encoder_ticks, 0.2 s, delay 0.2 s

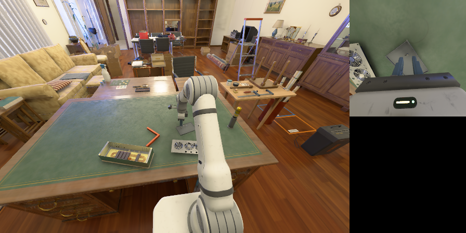R joints -1 43 90 -1 48 104, 652 9 58, -2 0 -100, 97 -23 -2, 23. Torso joints 430. Base. Camera 7 140 709, 74 -9 -66, -12 -99 0
2035,2537,3074,2039,2596,3237,23,430,0,0,2048

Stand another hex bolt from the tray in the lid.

2032,2550,3058,2031,2611,3570,23,430,0,0,2048
